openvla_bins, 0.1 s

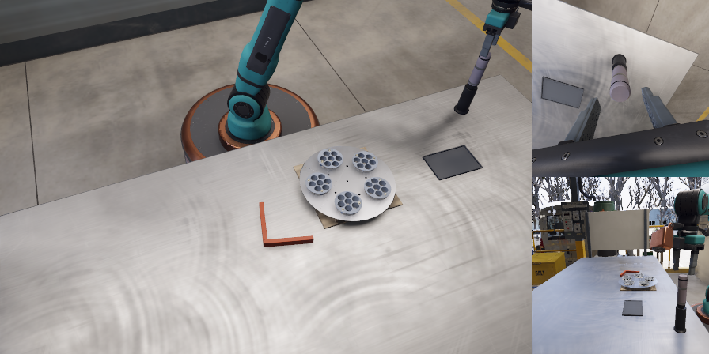R 651 -381 1329, 5 65 76, 61 -62 49, 60. Base. Camera 1046, 0 -63 -78

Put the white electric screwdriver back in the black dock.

128 124 123 128 128 128 140 128 128 128
